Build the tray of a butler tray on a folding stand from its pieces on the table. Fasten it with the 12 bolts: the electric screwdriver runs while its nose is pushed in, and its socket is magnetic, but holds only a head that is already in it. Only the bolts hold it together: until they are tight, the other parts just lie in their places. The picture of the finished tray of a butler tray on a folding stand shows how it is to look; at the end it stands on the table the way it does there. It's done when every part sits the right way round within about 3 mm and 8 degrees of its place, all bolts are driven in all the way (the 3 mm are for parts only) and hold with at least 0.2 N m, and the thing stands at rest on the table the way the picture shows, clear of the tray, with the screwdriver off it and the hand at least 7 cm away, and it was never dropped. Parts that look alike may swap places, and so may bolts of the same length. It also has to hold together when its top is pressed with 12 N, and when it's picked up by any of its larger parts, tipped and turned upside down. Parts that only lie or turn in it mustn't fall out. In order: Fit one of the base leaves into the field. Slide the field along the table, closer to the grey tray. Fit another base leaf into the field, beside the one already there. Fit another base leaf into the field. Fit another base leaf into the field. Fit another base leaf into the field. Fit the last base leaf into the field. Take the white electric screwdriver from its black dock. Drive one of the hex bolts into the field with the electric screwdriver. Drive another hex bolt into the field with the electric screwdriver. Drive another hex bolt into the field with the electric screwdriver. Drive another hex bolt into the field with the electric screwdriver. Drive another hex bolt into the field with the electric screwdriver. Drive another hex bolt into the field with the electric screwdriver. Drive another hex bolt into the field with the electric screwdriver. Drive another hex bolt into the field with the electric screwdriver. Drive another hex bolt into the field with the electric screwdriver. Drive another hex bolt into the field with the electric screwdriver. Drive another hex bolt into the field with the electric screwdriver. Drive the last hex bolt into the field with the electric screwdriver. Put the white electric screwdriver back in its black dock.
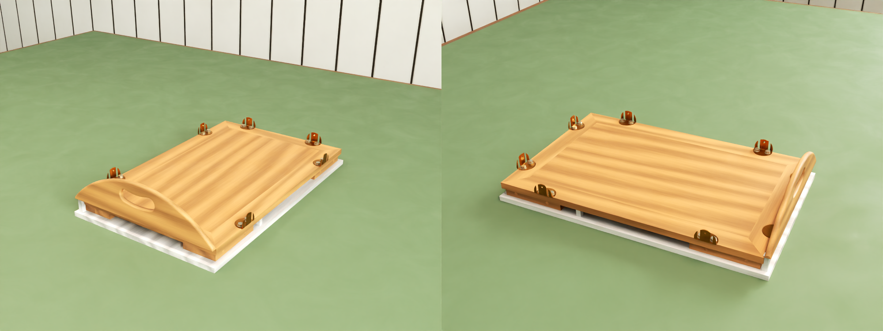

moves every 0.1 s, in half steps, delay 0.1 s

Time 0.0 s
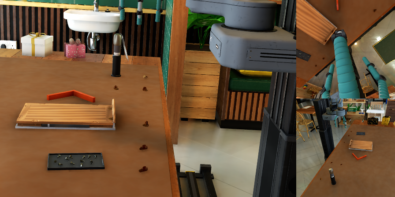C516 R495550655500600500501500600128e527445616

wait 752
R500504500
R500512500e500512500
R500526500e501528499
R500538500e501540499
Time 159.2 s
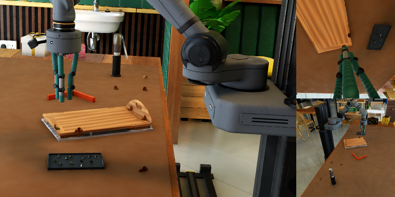C516 R441600587500600500584500445024e491502568

R538508465500468500500
R553512451500454500500
R569514442500444500500
R577514436500438497500
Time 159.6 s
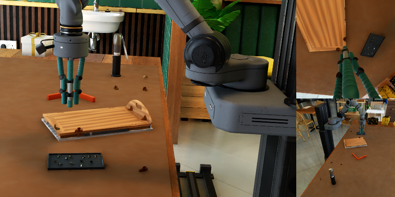C516 R449602580500600500594500466024e497499563

R580512433500434497500
R579514435500432497500
R579516435499434499500
R577518433499436499500
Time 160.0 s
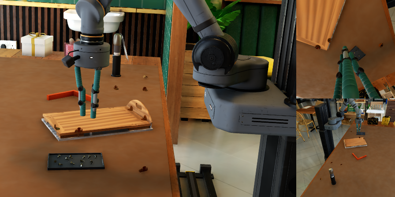C516 R466605566500600500599500515024e508493553

R577522433501436499500
R577528433501436499500
R577530436500436497500
R577528439499438499500e535502464
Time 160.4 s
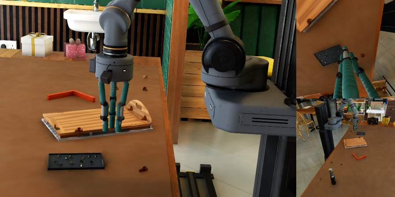C516 R482610551500600501580500560024e518490545

R571526444499444499500
R564522451500454497500e535508467
R542514466500466497500
R528508480500480500500e523506487
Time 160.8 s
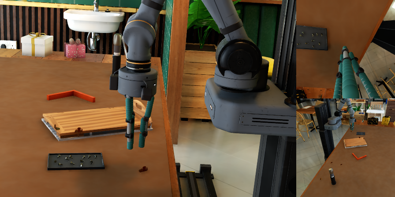C516 R498616539500600500549499587024e525490537

R513504491500490500500
hold
hold
hold
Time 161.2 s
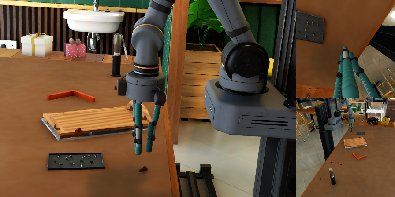C516 R502617537500600501539499592024e529491535

hold
hold
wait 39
R502506493
R506514486
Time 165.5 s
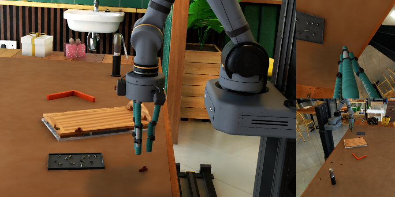C516 R501617537500600501540499592024e528491535

R511522479e499518487
R512528478500502500500
R511532479e495526486
R506532483
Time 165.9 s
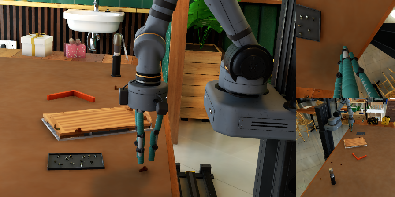C516 R504623532501600501540499592024e527494533

R503526492
R500518497
R499512499
R501506499
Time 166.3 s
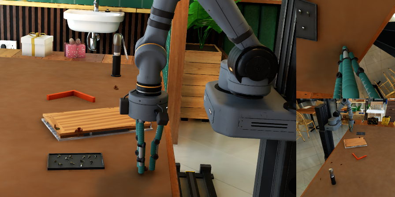C516 R504628530501600501540499591024e524498531

hold
hold
R499500501500500500482
hold
R500500500
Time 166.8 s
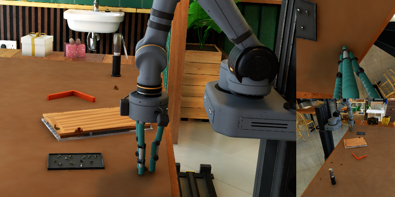C516 R504628530501600501540499592024e524499531

hold
hold
hold
hold
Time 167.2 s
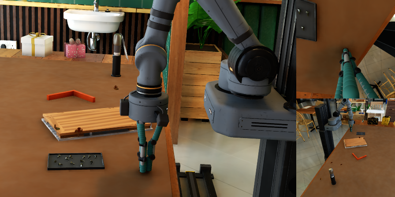C516 R504628530501600501540499591005e524499531

hold
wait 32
R500494500
R499486501
R493478507500504500500e522490506
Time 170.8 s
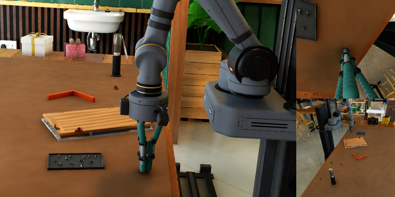C516 R504627530501600501540499591005e524499531

R484472518500512500500
R468466533499520499500
R452464548499528499500
R440466559500538500500
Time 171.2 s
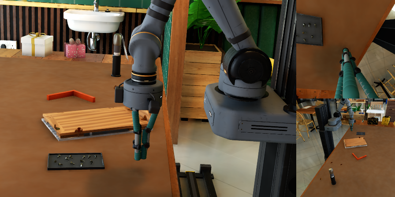C516 R499621536501600500550500586005e528496534

R431466567500542500500
R425470570500544500500
R421476571500546500500
R423480572501546501500
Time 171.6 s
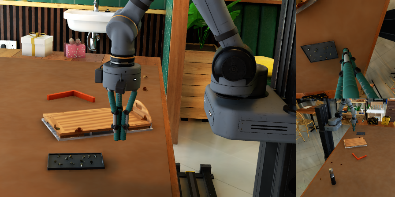C516 R484614550501600499575500566005e522495542

R424480574501544501500
R424482577501544501500
R422488575500546500500
R424496574500546500500
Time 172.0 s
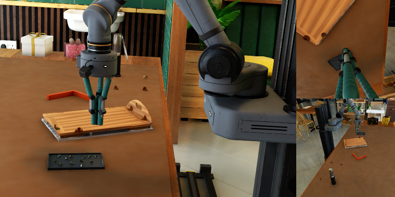C516 R467610566501600500593499537005e512498551

R427500577501546501500
R427504577500546503500
R424508574500546503500
R423510572501546501500
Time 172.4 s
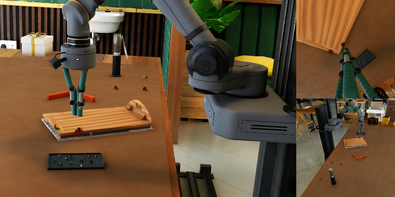C516 R451610583501600499600499502005e498504563

R425510570501546501500
R430510571501544504500
R431508573501544504500
R437504567500542503500
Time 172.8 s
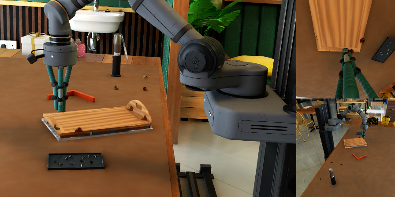C516 R435612598501600500595499468005e485514575

R443502559500536503500
R456500544500526503500
R471498527500516503500
R485498514
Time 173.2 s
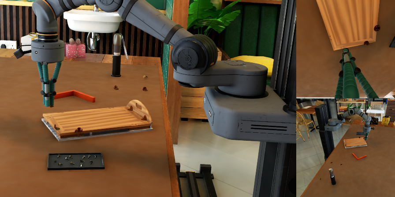C516 R424612610501600499584499446005e476523586

R496500504501502501500
R499500499
hold
hold
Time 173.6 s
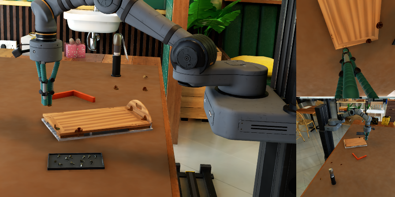C516 R423612611500600500583500445005e475525587

hold
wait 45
R499504499
R496512498
R492522497
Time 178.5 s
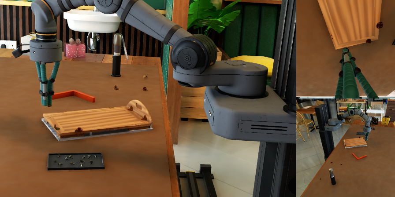C516 R423613611500600500583500445005e475525587

R489532497
R489538497
R489536497
R493528498
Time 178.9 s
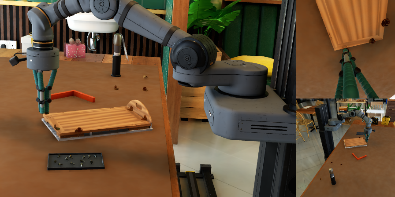C516 R421620610501600500583499445005e473529587

R497520500
R499510501
R500506500
hold
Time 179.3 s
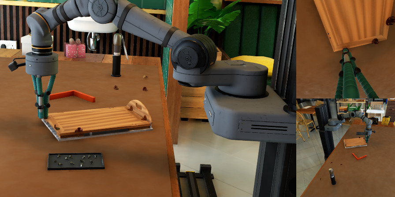C516 R420623610500600500583500445005e472532587

hold
R501506501
R503506503
R506506503
R508506506
